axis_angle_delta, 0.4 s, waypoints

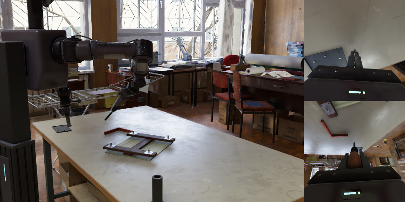R 496 -115 233, -1 70 -71, -100 -1 0, 34. L 435 263 55, 0 -14 -99, -71 -70 9, 2. Base. Camera -931 -1360 651, 80 57 -21, 58 -81 0

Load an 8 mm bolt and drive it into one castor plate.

right position: 0.0 0.0 0.1; rotation: 1.00 -0.05 0.07 0.2; gripper: 0.1
left position: 3.1 -11.7 1.7; rotation: -0.45 -0.22 -0.86 25.6; gripper: 0.0
base: 0.0 0.0 0.0
